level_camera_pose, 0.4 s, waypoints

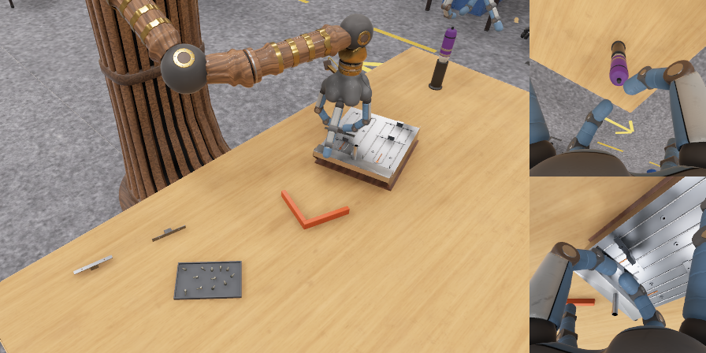R 213 762 1028, -2 100 -3, 92 1 -39, 11, tips 0 -15 163, 135 0 167, 0 15 163, -126 0 172. L 620 608 1427, 0 100 0, -82 0 -57, 29, tips 0 24 163, 146 0 157, 0 -24 163, -146 0 158. Base. Camera 1630, 0 68 74, 100 0 0
R553691507498600497592501461011t500500500i500500500m500500500r500500500 L655652607500600500418500443029t500500500i500500500m500500500r500500500 B500500500

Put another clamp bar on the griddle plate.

R566692522499600497587500450000t500503498m500496497
